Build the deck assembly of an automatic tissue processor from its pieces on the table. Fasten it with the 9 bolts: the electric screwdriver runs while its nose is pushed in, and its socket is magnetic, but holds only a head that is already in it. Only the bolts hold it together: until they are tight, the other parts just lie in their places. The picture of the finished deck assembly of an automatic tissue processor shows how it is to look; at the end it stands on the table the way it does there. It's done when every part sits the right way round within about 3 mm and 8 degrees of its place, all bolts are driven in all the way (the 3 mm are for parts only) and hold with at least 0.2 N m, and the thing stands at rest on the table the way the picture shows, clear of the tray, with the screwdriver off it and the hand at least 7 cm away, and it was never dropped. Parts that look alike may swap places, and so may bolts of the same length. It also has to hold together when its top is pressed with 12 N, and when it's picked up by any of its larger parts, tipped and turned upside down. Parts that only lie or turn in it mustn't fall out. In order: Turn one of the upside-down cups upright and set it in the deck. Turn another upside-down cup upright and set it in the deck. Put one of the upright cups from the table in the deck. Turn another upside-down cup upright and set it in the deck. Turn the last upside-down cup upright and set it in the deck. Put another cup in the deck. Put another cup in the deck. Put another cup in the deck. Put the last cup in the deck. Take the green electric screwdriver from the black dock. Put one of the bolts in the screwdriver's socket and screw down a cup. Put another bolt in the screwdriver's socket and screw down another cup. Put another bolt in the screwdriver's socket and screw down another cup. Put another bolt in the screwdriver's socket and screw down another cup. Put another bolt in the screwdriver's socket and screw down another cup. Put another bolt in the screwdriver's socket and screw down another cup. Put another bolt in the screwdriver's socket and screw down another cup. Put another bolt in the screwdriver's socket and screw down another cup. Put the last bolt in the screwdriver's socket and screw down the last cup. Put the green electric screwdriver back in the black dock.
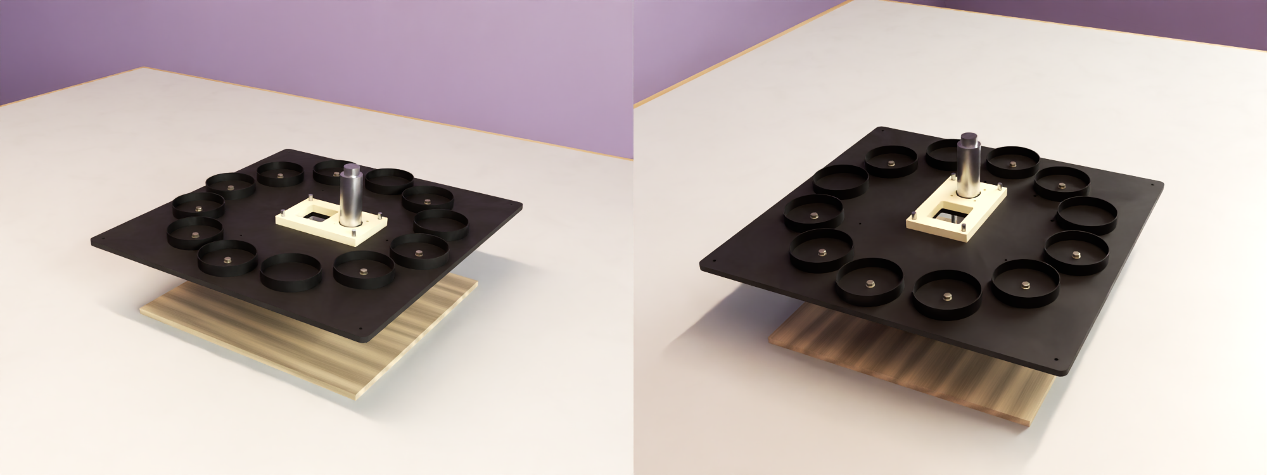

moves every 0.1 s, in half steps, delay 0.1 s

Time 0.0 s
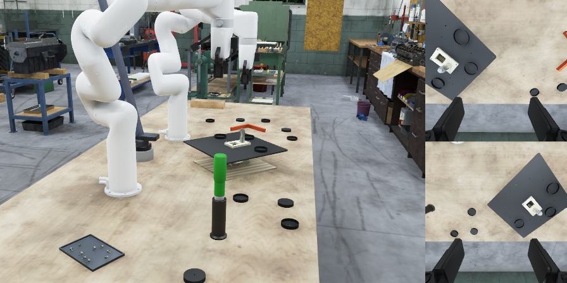C517 R508554614500600500521500598089e416512567 L538574705500600500521500598089e452513768

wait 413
L503502503
L510510514
L519520528500496500500
L533532544500488500500
L545542557500476500497
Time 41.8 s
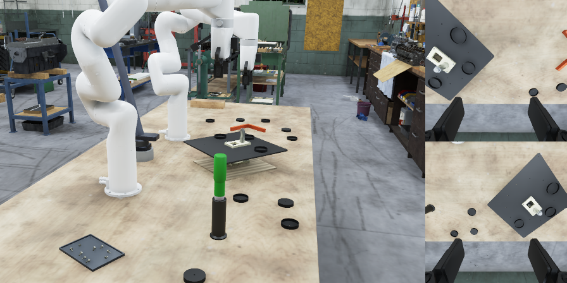C517 R508554614500600500521500598089e416512567 L541576709500600500519500598089e452512768

L555554571500462500500
L559558576500450500494
L561558582500438500500
L560558578499432498500
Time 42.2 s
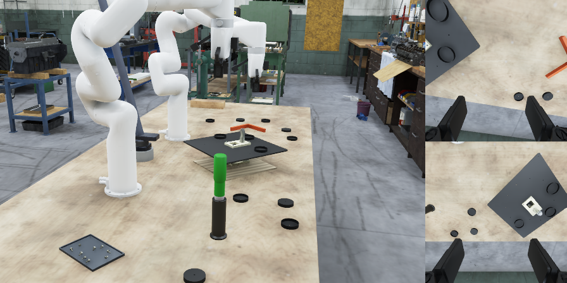C517 R508554614500600500521500598089e416512567 L552587723499600500490500600083e455511763

L561558582499428498500
L561558582499428498495
L563558581501428497500
L562556579501430497500
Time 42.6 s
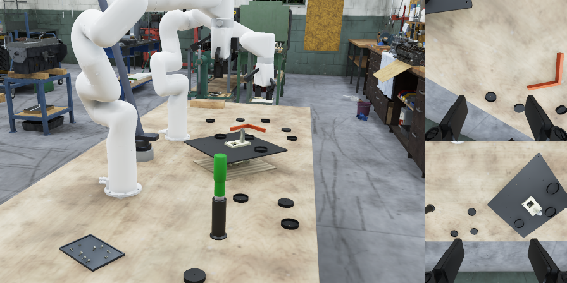C517 R508554614500600500521500598089e416512567 L564599740500600500443500582078e464510754

L560556580500430500500
L561554582499430498495
L560556580499430498500
L563556581501428497500
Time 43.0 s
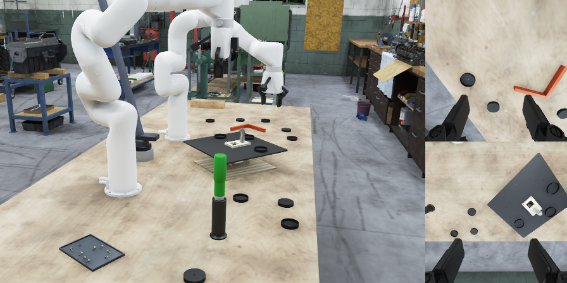C517 R508554614500600500521500598089e416512567 L577610756500600500411500545073e481512743

L560556578501430497500
L559558576499430498500
L560558578499434498500
L560556573499444498503e591562489
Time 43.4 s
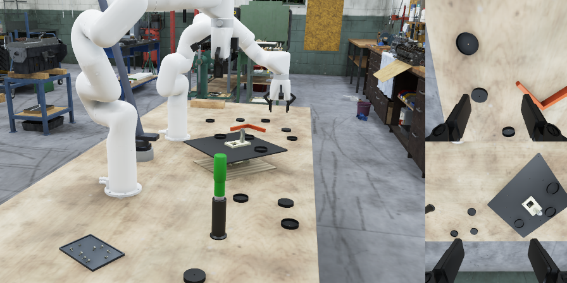C517 R508554614500600500521500598089e416512566 L589622772500600500400500497073e499521737

L556556566501458497503
L548554554500474500503
L535548539499486498500
L522542523499494498496
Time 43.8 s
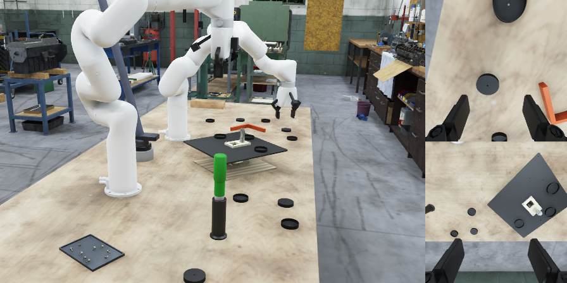C517 R508554614500600500521500598089e416512566 L599633785499600500404499470076e514533738

L510534512
L503520503
L501510497
hold
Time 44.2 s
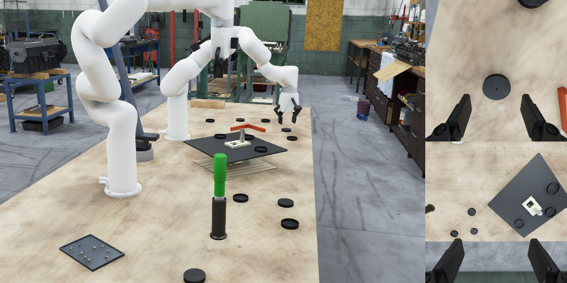C517 R508554614500600500521500598089e416512567 L601639787500600500405500469072e516536739

L500500500
hold
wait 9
L500502500500500500497
L498512501500500500507
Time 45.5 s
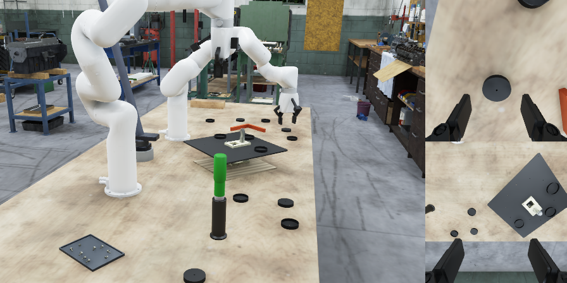C517 R508554614500600500521500598089e416512567 L601639787500600500405500469072e516536739

L498524501500500500490
L496534501
L499536503500500500495
L499528503
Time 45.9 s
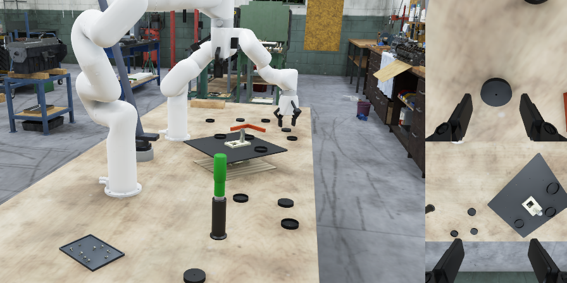C517 R508554614500600500521500598089e416512567 L601643788500600500405500469067e517537739

L500520500
hold
hold
hold
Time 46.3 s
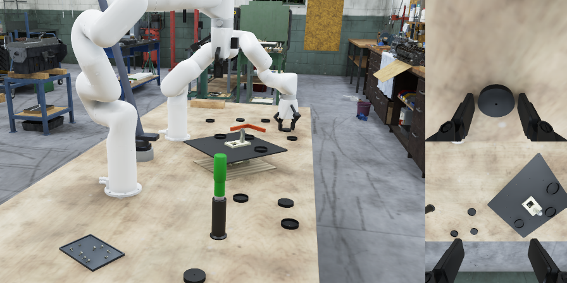C517 R508554614500600500521500598089e416512567 L601648788500600500405500469064e519539740

L500498500500500500460
L500500500500500500460
L500500500500500500460
L500500500500500500460
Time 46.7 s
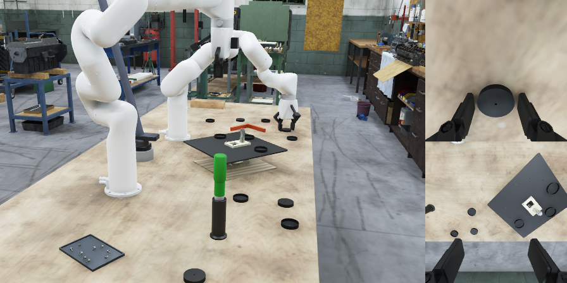C517 R508554614500600500521500598089e416512567 L601648788500600500405500469061e519539740

L500500500500500500460
L500500500500500500490
L500500500500500500490
L500500500500500500490
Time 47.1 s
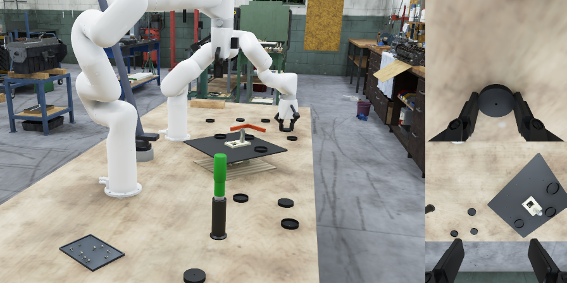C517 R508554614500600500521500598089e416512567 L601648788500600500405500469051e519539740

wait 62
R503502503 L499494498
R511510507504504499500 L497482497
R521518514510512499500 L491466484
R529524518522524497500 L481456460498498501500e470468478
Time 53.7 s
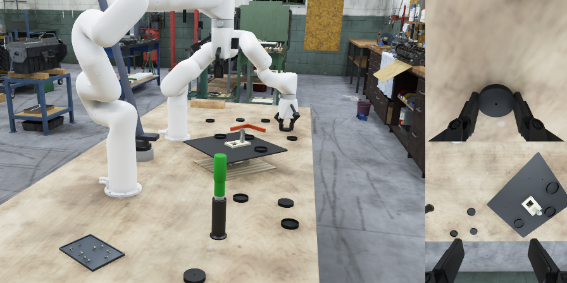C517 R509555615500600502523498597089e417512567 L600645787501600500405501469051e517537739

R533526525535534498495 L474452431492496502500
R533524525545542497500 L465454415487490504500
R533524525551546501493 L459452408479484507500
R530524524554546504500 L458454400469480509500
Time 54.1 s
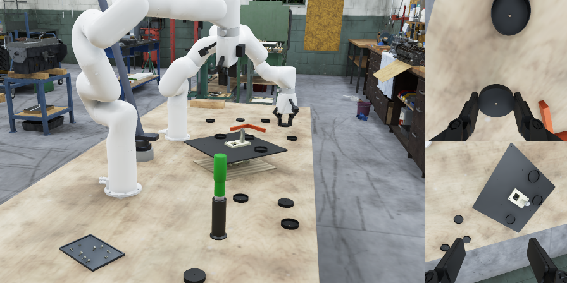C517 R516560620505597525545476586082e414513565 L594636774499600494407497464051e507528736

R529524527555546508500 L458454398464478513500
R529520525555544510500 L458454398461476516500e464474507
R529520525555542514495 L459450395460474519500
R530520522556540518500 L460452397460474521500
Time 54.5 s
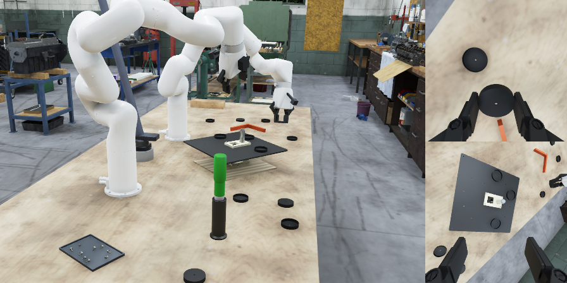C517 R522564625511582556570454554081e413515561 L586626753494595470414480453051e499521737

R530522524557536522500 L459452395460474521500
R530522522558534526500 L460452399461476523500
R529520525559530528496 L461450401460478525500
R528522523559526530500 L459452402460478527500
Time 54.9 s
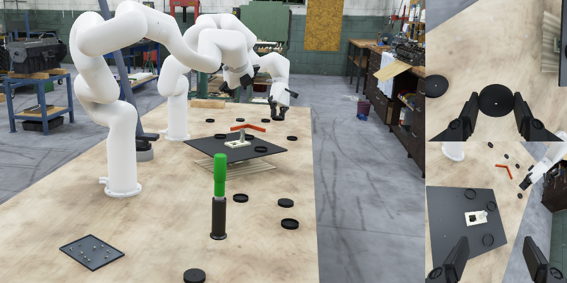C517 R528568630516558580587454515076e417515558 L578617732488582444428454447051e493517740

R529520520558522532500e550506480 L459452402460480527500
R527518521559518534500 L459452402461482529500
R527518521556516533500 L459450402461482531500
R525518520551512530500 L458450400461484531500
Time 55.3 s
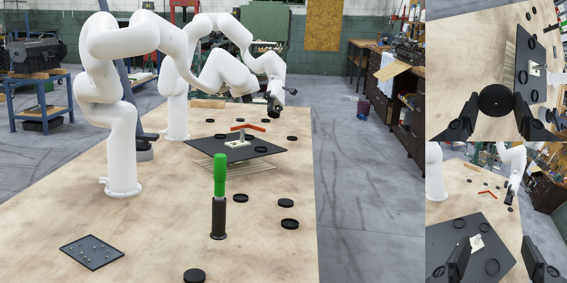C517 R534572633519531593595472490073e425516555 L570608715484565425444432453051e490516741

R524516518542506527503 L459450402463486530500
R525520520534504521503 L459450402464488532500
R525518520523502514503 L460448404463490535500
R519516515513502508503 L458450404463492537500
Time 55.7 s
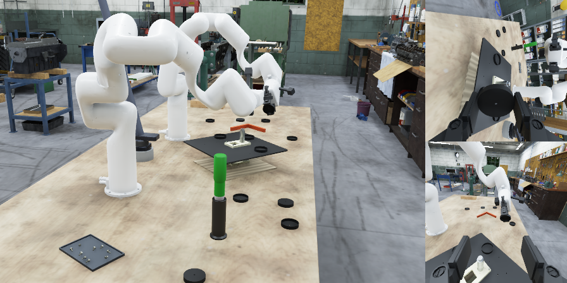C517 R539576638521504598598497479076e441519553 L561597692481537409469410470051e485514741

R513508508505502503496 L458450404464494534500
R506504505 L460450404469494528500
R503502501500500500500 L461452407474496525500
L464456417481498519500
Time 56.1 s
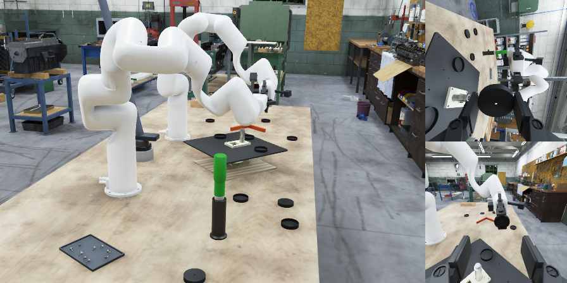C517 R542578640521500598598500479072e444521551 L553588675479513403489401489051e484513740

L467462427487500512500
L471470440494500506500
L478478455497498503500
L488484468
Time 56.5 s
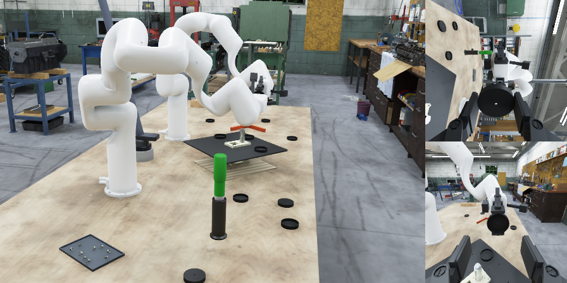C517 R542578640521500598598500479072e444521551 L546579658479501402499400499051e479512740

L491490478
hold
L499498498
hold
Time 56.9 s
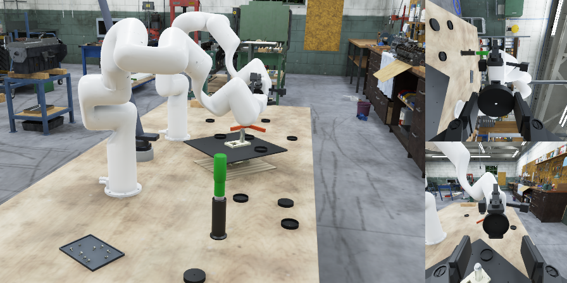C517 R542578640521500598598500479072e444521551 L545577655480500402499400500051e477512740

hold
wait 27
R500500500500500500503
R501500504500500500503
R502500512500500500492
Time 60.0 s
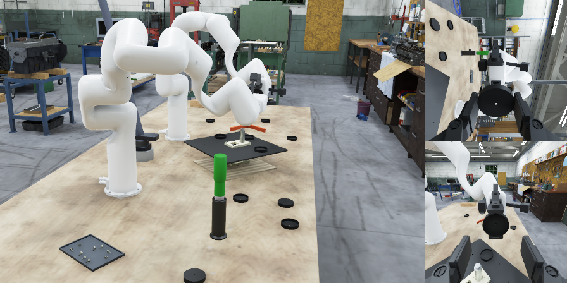C517 R542578640521500598598500479072e444521551 L545578655479500402499400500051e477512740

R504498526
R508498539
R508498546
R507500537
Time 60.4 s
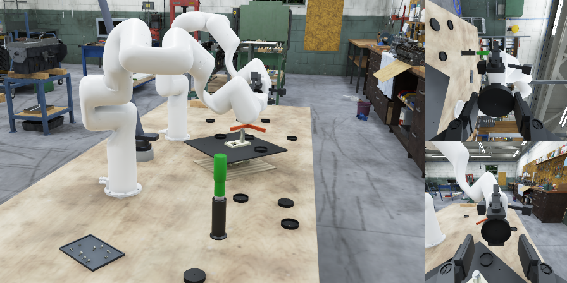C517 R543578647521500598598500479064e448522552 L545578655480500402499400500051e477512740

R506500527
R503500518
R501500510
R501500504
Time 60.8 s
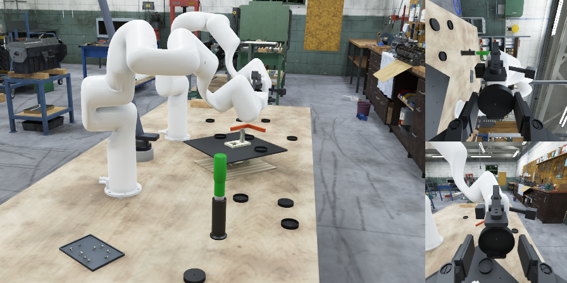C517 R544578651521500598598500479064e451522552 L545578655480500402499400500051e477512740

hold
R500500500500500500460
R500500500500500500460
R500500500500500500460
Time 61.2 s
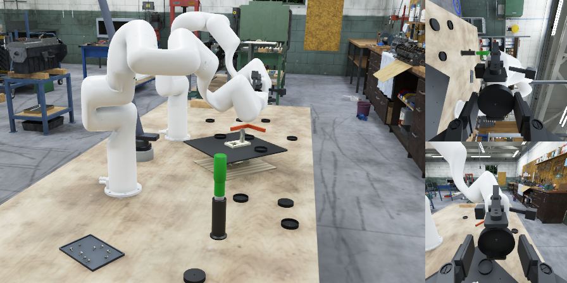C517 R544578651521500598598500479063e451522552 L545578655480500402499400500051e477512740

hold
R500500500500500500460
R500500500500500500490
R500500500500500500490
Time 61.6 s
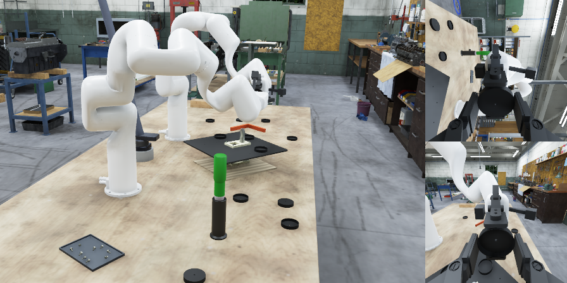C517 R544578651521500598598500479051e451522552 L545578655480500402499400500051e477512740

R500500500500500500490
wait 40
L500500500500500500515
hold
hold
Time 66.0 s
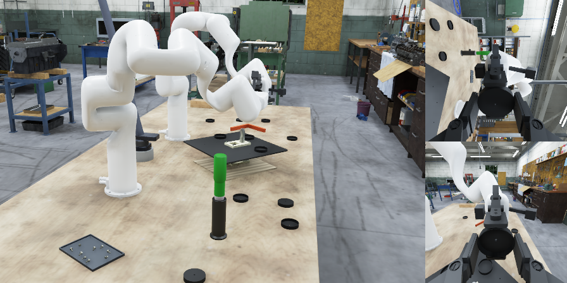C517 R544578651521500598598500479051e451522552 L545578655479500402499400500051e477512740

hold
hold
hold
R497500499 L500500506
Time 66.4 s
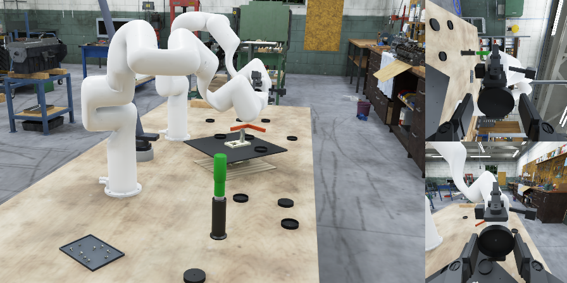C517 R544578651521500598598500479051e451522552 L545578655479500402499400500066e477512740

R493502492 L504500520
R488508487498500501500 L509502541
R479518486492500502500 L511508563
R467526489484500503500 L510516585502500499500
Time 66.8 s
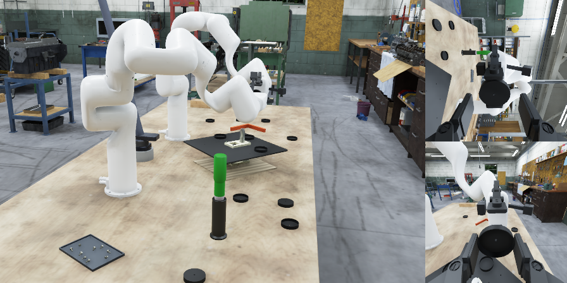C517 R541579649521502598598500479051e448521553 L546578662480500402499400500066e478511742

R463532488476500505500 L506524599507502496500
R459536490468500506500 L503530610510502493500
R454538493461498508500 L501532613515502489500
R454540493455498510500 L499534611521502485504
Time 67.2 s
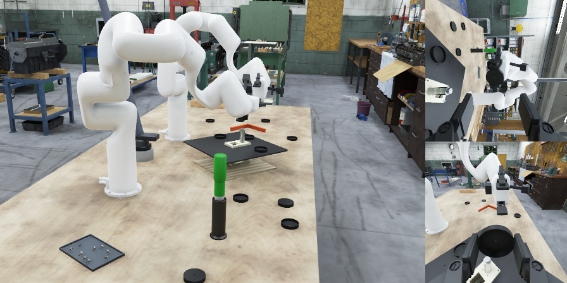C517 R534585647521520596598500478051e440516559 L547583680480506402496400495066e478511744

R456540493451498511500 L497532612526504482500
R458538492451500511500 L496534608528504481500
R456536493451500511500 L498536609531506478500
R458534492450500509500 L500538613533506477500
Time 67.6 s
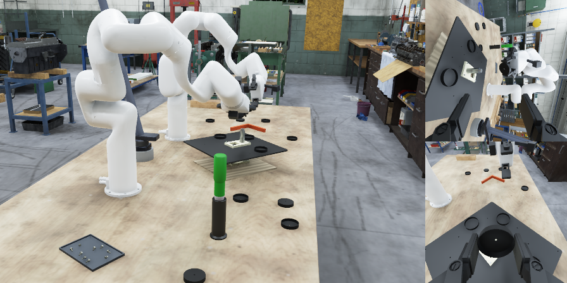C517 R524595645517555581598501479051e427513563 L546591706481528406481405475070e474511750

R460534492450500509500 L498536609533508477500
R458536492450500509500 L498536609533508479500
R458536492451500511500 L500536609533508479503
R458536494449498512500 L499538611533508479503
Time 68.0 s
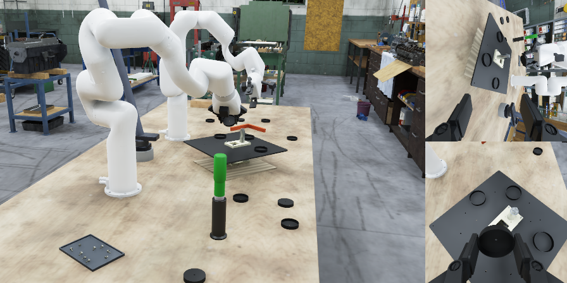C517 R515602643513581558598500479051e421511568 L546599728483551416466417456070e471510752

R462536493451498511500 L496538610533510479503
R462534493451500511500 L498538614534512481497
R460536492453500510500 L498536616534512481500
R460534493457500509500 L500534613535512483500
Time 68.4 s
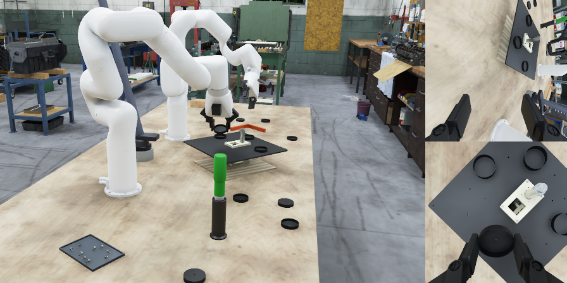C517 R507609642506596527598500479051e420510576 L545606751486571431452434442073e470510754

R458536494461500508500 L501534613535512483500
R463534495466500506500 L500536613535514483503
R471534494476500505500 L498536609533514486500
R480530496487500504500 L500534609535514485500
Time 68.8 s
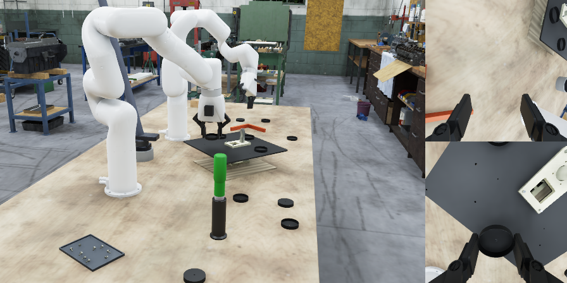C517 R500617640501600504598500479051e422509581 L544613775490586450440454434076e471510754

R485526498492500502500 L502534608535514485495
R489524499 L501534613536514487500
R494520500498500501500 L501534611534514487500
R500512500 L502532608534516487500e524504497
